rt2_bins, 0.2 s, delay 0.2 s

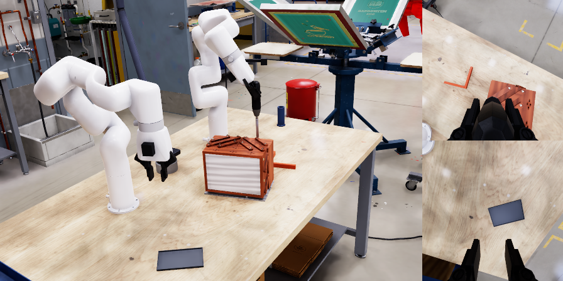R 400 -451 290, 0 0 -100, 92 40 0, 34. L 422 100 400, 44 24 -86, 49 -87 0, 34. Camera 1299 -1315 907, -57 73 -39, 80 59 -7

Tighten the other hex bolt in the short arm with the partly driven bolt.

0 128 128 128 128 128 128 157 128 128 127 128 128 128 255
